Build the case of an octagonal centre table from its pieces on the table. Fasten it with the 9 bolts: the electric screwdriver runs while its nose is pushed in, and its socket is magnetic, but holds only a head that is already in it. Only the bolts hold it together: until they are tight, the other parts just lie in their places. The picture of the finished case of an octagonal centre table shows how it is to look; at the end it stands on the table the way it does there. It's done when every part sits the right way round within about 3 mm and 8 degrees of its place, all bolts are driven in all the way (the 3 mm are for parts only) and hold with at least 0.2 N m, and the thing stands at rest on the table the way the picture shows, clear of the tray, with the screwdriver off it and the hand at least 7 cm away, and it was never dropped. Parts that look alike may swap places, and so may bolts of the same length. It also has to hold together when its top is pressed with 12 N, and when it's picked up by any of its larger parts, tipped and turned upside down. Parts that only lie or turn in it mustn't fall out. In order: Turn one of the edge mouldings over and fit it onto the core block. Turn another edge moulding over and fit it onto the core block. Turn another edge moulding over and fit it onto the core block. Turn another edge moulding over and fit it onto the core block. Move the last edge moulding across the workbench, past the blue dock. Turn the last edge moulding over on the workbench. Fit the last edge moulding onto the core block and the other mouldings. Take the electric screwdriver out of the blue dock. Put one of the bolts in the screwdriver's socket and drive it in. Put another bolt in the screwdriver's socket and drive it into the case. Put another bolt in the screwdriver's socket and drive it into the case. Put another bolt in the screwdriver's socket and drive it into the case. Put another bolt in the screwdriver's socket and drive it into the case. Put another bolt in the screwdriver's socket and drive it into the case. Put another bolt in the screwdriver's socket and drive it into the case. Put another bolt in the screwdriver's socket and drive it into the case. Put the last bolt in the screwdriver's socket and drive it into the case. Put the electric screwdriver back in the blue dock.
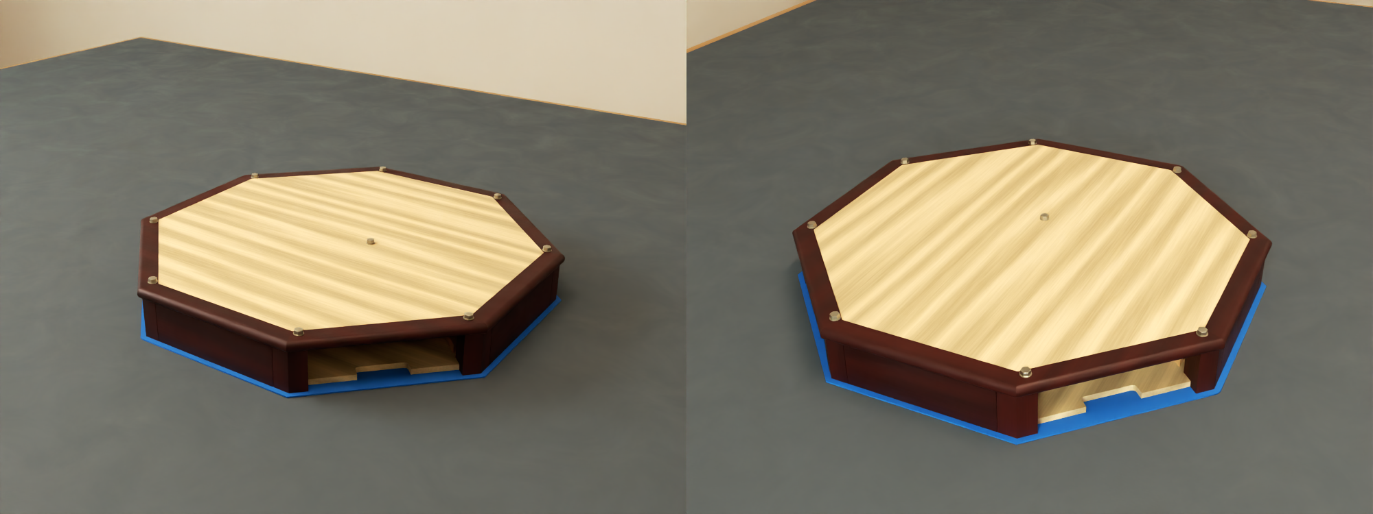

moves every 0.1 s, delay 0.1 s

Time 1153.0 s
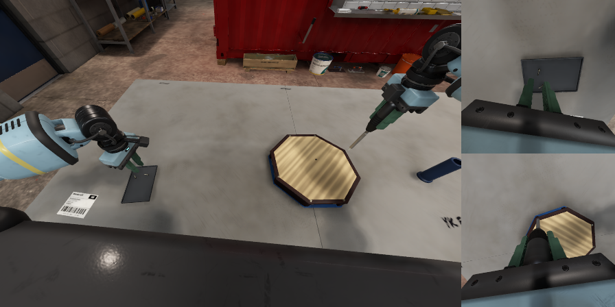C554 R619588342501600500492500400036e629541265 L418624321500600499481499402018e367562263 E505554

hold
hold
hold
hold
hold
R500499500
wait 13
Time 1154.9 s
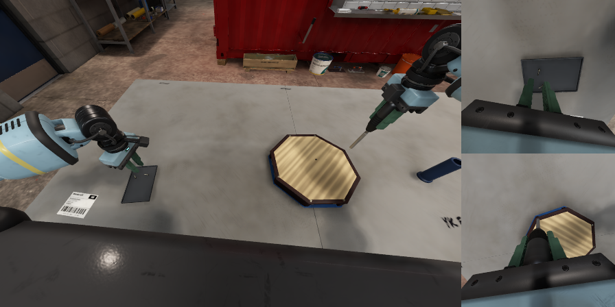C554 R619588342501600500492500400036e629541266 L418624321500600499481499402018e367562263 E505554

hold
hold
hold
hold
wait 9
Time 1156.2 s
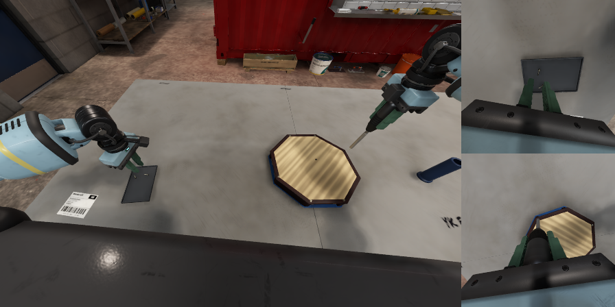C554 R619588342501600500492500400036e629541266 L418624321500600499481499402018e367562263 E505554

hold
hold
hold
hold
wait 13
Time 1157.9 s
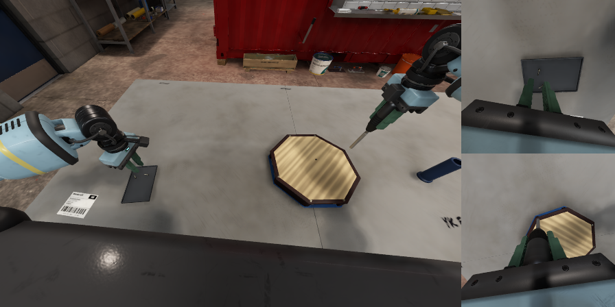C554 R619588342501600500492500400036e629541266 L418624321500600499481499402018e367562263 E505554

hold
hold
hold
hold
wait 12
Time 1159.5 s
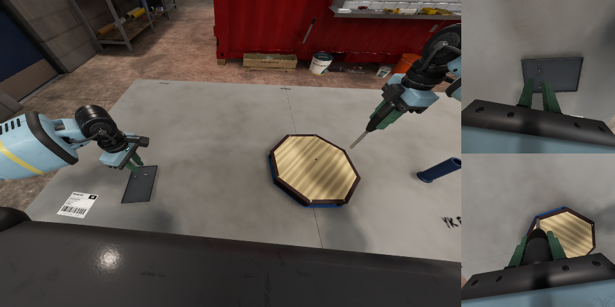C554 R619588342501600500492500400036e629541266 L418624321500600499481499402018e367562263 E505554

hold
hold
hold
hold
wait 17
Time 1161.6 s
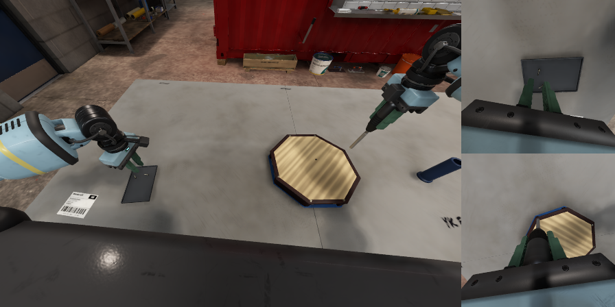C554 R619588342501600500492500400036e629541266 L418624321500600499481499402018e367562263 E505554

R499500500 L500504500
R497502501 L500511499
R496504502 L500518499500501500500
R495506502 L500523500
R496506502 L500522500
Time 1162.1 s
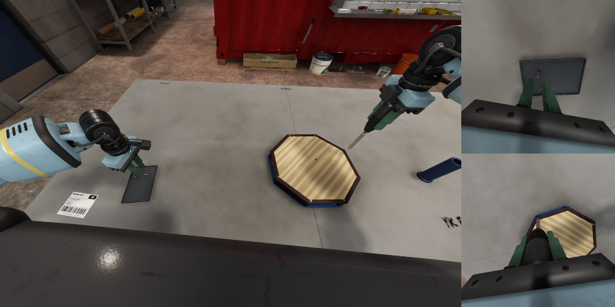C554 R618590342501600500492500400036e628542266 L418630321500600499480499402018e368564263 E505554

R498505501 L500517500
R499503500 L499510499
R500502499 L499506499
hold
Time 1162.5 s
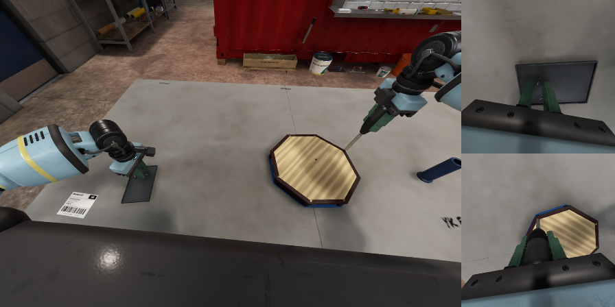C554 R617592343501600500492500400036e628543266 L418636321500600499480499402018e368566263 E505554

hold
L500500500500500500481
hold
hold
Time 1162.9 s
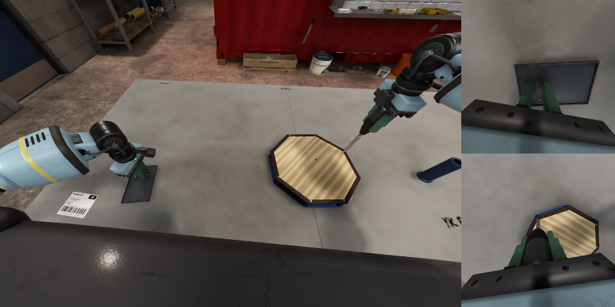C554 R617593343501600500492500400036e628543266 L418637321500600499480499402012e368566263 E505554

hold
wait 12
R499500500
R499501500
R499501500
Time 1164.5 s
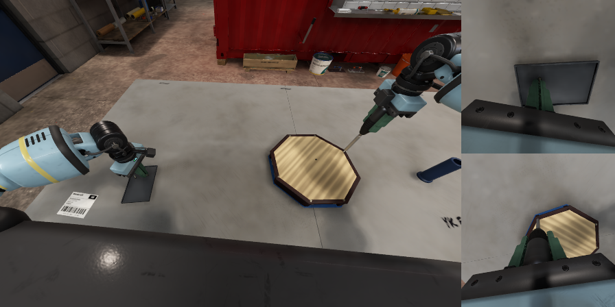C554 R617593343501600500492500400036e628543266 L418637321500600499480499402001e368566263 E505554

R500502500
R500502500
R500501500
hold
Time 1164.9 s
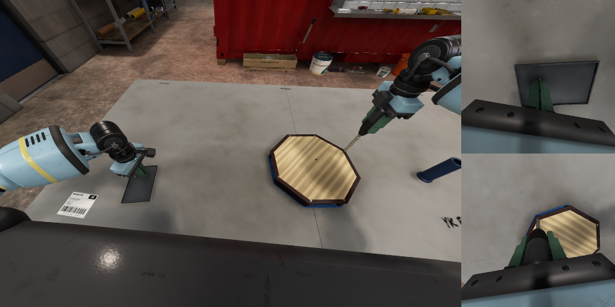C554 R617594343501600500492500400036e628544266 L418637321500600499480499402001e368566263 E505554

hold
R499499500
hold
hold
hold
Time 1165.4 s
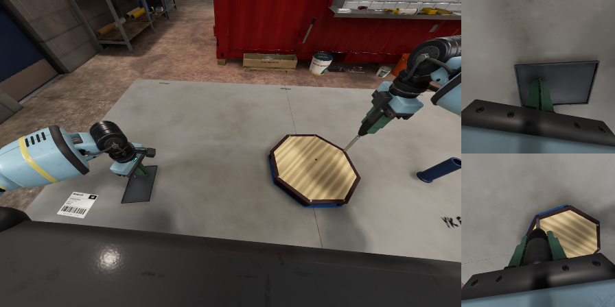C554 R617594343501600500492500400036e628544267 L418637321500600499480499402001e369566263 E505554

R500499500
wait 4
R500501500
R500503500
R500505500
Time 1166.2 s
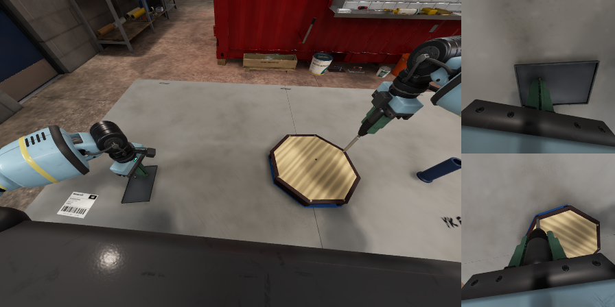C554 R617594343501600500492500400036e628544267 L418637321500600500480499402001e369566264 E505554

R500506500
hold
hold
R500504500
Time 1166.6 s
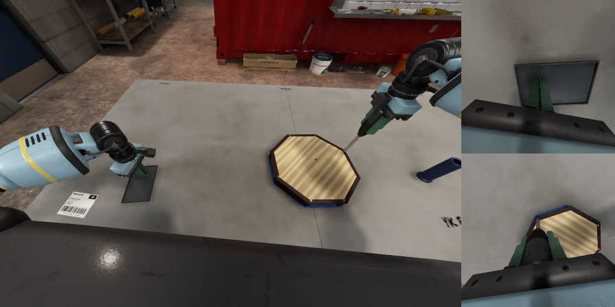C554 R617595343501600500492500400036e628544267 L418637321500600499480499402001e369566264 E505554

R500505501
hold
R499505501
R499505500
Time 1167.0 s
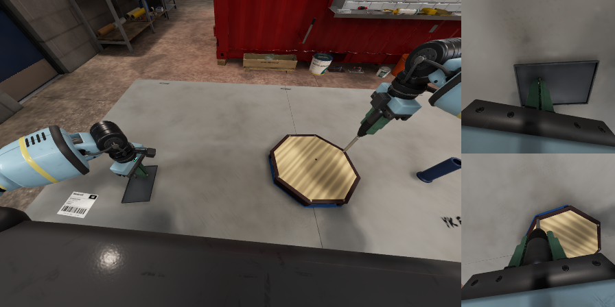C554 R617595343501600500492500400036e628544267 L418637321500600499480499402001e369566264 E505554

hold
R500505499 L500500501
hold
R500505500
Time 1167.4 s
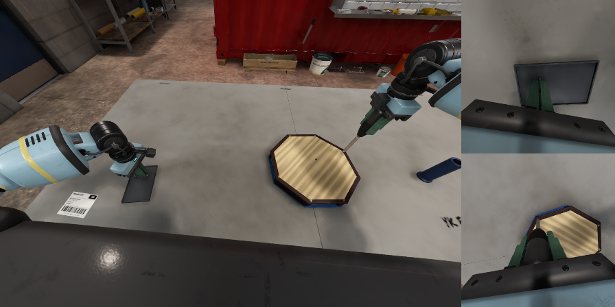C554 R617596343501600500492500400036e628545267 L418637321500600499480499402001e369566264 E505554

hold
R500505500
R500506501
hold
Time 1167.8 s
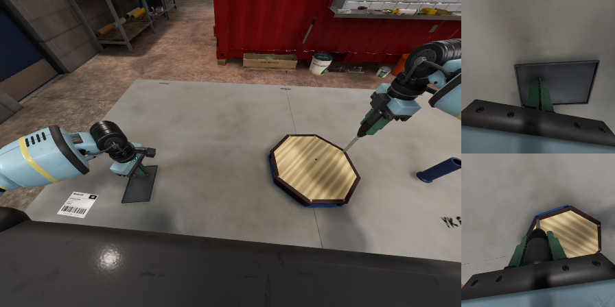C554 R617596343501600500492500400036e628545267 L418637321500600500480499402001e369566264 E505554

R500505500
hold
hold
hold
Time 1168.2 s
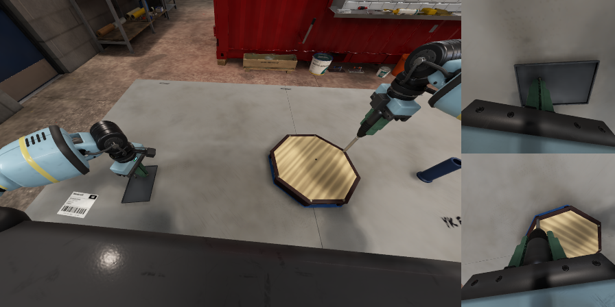C554 R617596343501600500492500400036e628545267 L418637321500600500480499402001e369566264 E505554

hold
R500505500
R500506500
hold
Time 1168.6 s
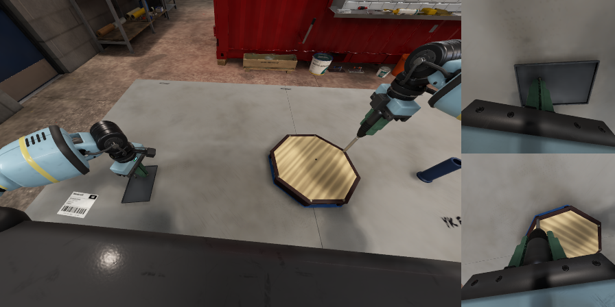C554 R617596343501600500492500400036e628545267 L418637321500600500480499402001e369566264 E505554

hold
hold
hold
hold
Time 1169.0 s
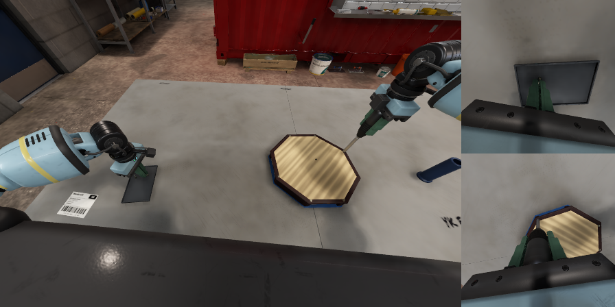C554 R617596343501600500492500400036e628545267 L418637321500600500480499402001e369566264 E505554

hold
R500506500
hold
hold
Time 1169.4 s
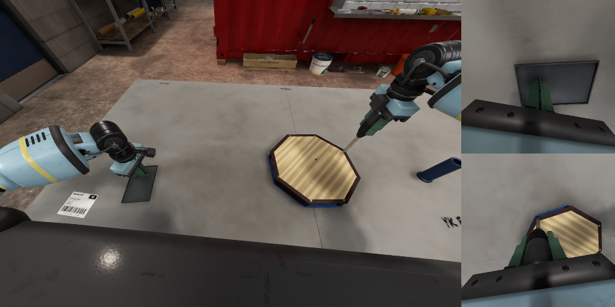C554 R617596343501600500492500400036e628545267 L418637321500600500480499402001e369566264 E505554

hold
hold
hold
R500506500
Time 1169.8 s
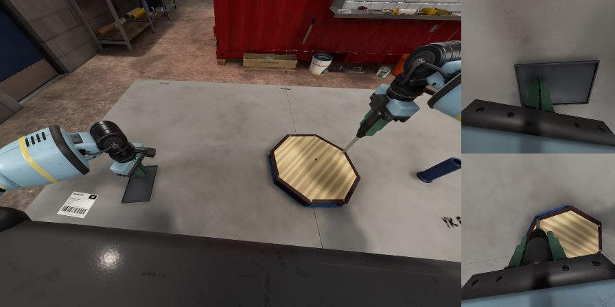C554 R617597343501600500492500400036e628545267 L418637321500600500480499402001e369566264 E505554

hold
hold
hold
hold
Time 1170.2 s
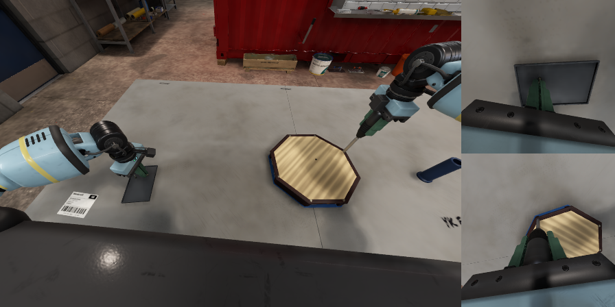C554 R617597343501600500492500400036e628545267 L418637321500600500480499402001e369566264 E505554

hold
Re497531502
hold
R500505500
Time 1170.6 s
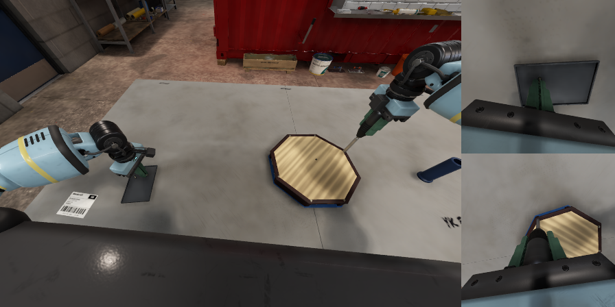C554 R617596342502600500492500400036e627551267 L418636321500600500480499402001e368566263 E505554

R500506500
hold
hold
hold
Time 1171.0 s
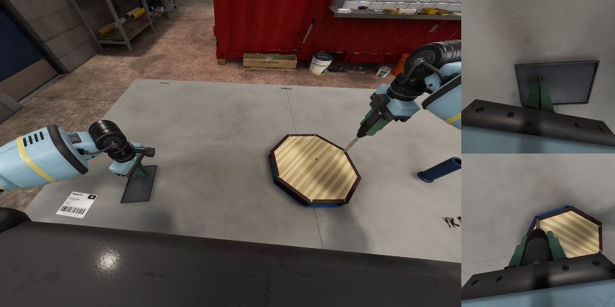C554 R617596343501600500492500400036e627552267 L418636321500600500480499402001e368566263 E505554

hold
hold
hold
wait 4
Le499495502
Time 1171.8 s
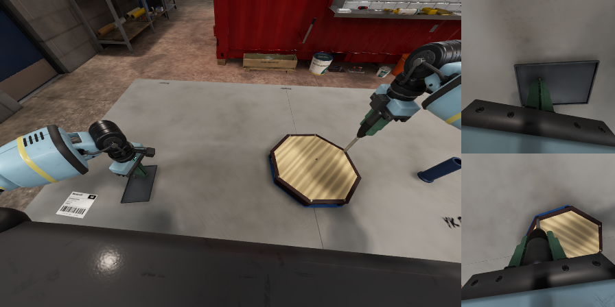C554 R617596342501600500492500400036e627552267 L418636321500600500480499402001e369566263 E505554

hold
hold
hold
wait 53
R500505500 L501498501
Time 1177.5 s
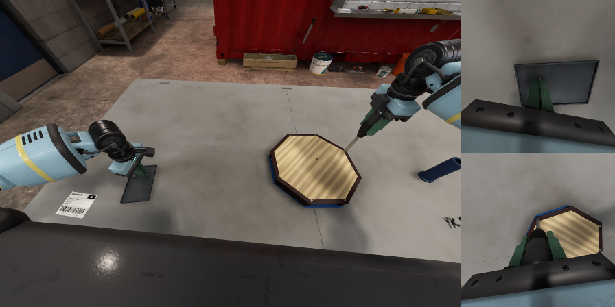C554 R617596342501600500492500400036e627551267 L418636321500600500480499402001e368564264 E505554

R500504500 L503496501500500499500
R500502500 L508491501500500497500
R500500500 L513486500499500493500
R499495500 L522481500499499489500
